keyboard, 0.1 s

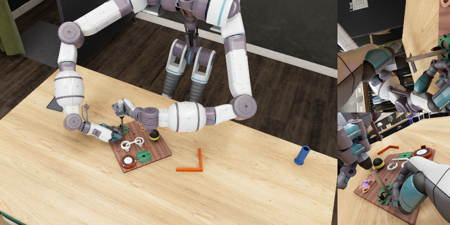R -188 1371 1149, 61 58 54, 66 0 -75, 0, tips 25 50 133, 28 65 135, 9 54 85. L -236 1232 1156, -93 35 -7, 11 11 -99, 0, tips 84 -118 98, 31 -42 82, 7 -44 70. Base. Camera 2149, 4 72 69, 100 -5 0

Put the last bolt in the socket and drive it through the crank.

L> f1
